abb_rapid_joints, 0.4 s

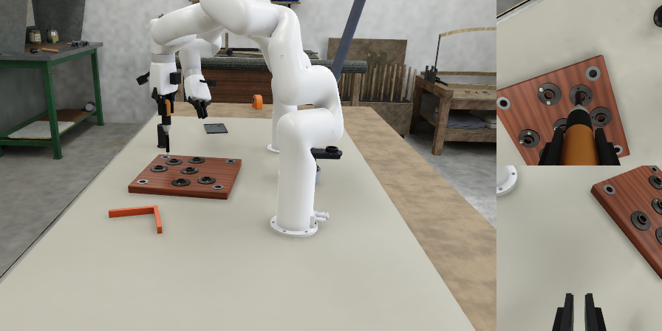R joints 54 36 -86 126 46 96 -19, 392 -381 135, -28 53 -80, 66 71 24, 11. L joints 57 23 -16 89 7 69 16, 475 -78 222, -1 -1 -100, -41 -91 1, 31. Camera 164 1414 565, 2 -94 -34, -100 -3 2
T_ROB_R: MoveAbsJ [54.0,35.6,-86.2,126.0,46.0,96.2,-18.7], vmax, fine, tool0;
T_ROB_R: g_MoveTo 11.0;
T_ROB_L: MoveAbsJ [57.2,22.9,-15.9,88.9,7.1,69.2,15.6], vmax, fine, tool0;
T_ROB_L: g_MoveTo 30.9;

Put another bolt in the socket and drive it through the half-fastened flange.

T_ROB_R: MoveAbsJ [55.7,35.1,-91.9,130.7,43.2,82.6,-35.9], vmax, fine, tool0;
T_ROB_R: g_MoveTo 10.5;
T_ROB_L: MoveAbsJ [57.1,23.1,-15.6,90.7,7.2,67.2,15.5], vmax, fine, tool0;
T_ROB_L: g_MoveTo 19.6;
